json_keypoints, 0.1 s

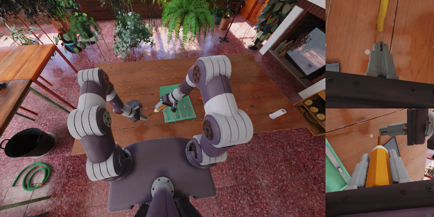R 381 -31 959, 1 64 -77, 1 77 64, 35. L 372 88 840, 0 -57 -82, -100 0 0, 2. Base. Camera 10 -8 1598, 49 -6 -87, -12 -99 0
{"right": {"points": [379.7, -108.2, 1051.2, 380.6, -52.5, 941.4, 380.9, -10.2, 976.7]}, "left": {"points": [372.1, 156.7, 938.6, 361.1, 88.4, 839.9, 382.7, 88.5, 839.8]}, "base": [0.0, 0.0, 0.000]}

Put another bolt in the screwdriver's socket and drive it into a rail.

{"right": {"points": [378.6, -105.0, 1048.2, 379.9, -45.2, 941.7, 380.1, -10.6, 970.8]}, "left": {"points": [372.2, 157.4, 938.2, 361.9, 88.9, 839.7, 381.9, 89.0, 839.6]}, "base": [-0.1, 0.1, 0.000]}
